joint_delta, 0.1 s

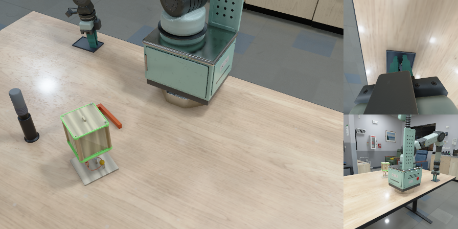R joints 110 61 17 103 140 -26 7, -61 -484 17, -2 5 -100, 95 33 0, 12. Camera 950 440 893, -63 -34 -70, -48 88 1

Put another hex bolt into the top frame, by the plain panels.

R500501499500499501500488
